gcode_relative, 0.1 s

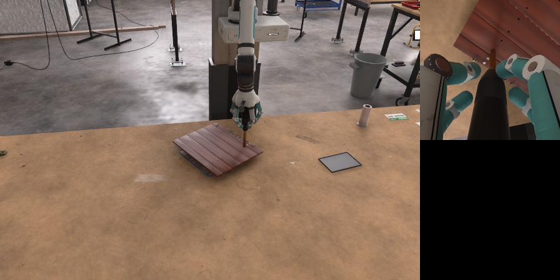R 605 -93 164, -2 7 -100, -97 -22 1, 46, tips 0 -30 146, 27 -12 146, 20 23 146, -16 27 146, -30 -7 146. Base. Camera 1743 -397 864, -82 11 -56, 14 99 0

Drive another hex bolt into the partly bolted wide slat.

G91 G1 X0.2 Y-0.1 Z1.0 A0.0 B0.0 C0.0 S44.7
